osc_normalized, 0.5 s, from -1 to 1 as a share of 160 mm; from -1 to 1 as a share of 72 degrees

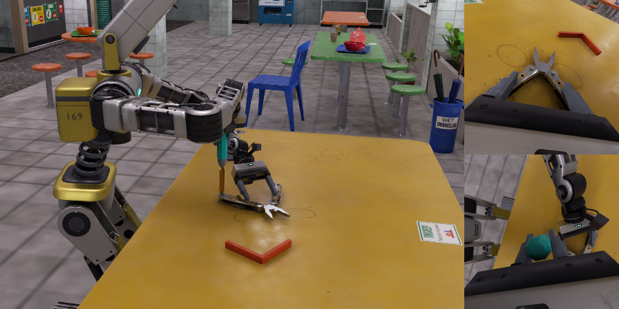R 365 -11 213, -12 46 -88, 97 25 0, 30. L 492 -47 40, 31 -81 -50, -94 -35 0, 92. Base. Camera 271 -1623 747, 7 94 -34, 100 -7 1

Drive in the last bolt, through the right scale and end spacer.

[-0.002, 0.003, -0.038, 0.000, 0.000, 0.000, 0.63, 0.000, 0.000, 0.000, 0.000, 0.000, 0.000, -0.66, 0.000, 0.000, 0.000]
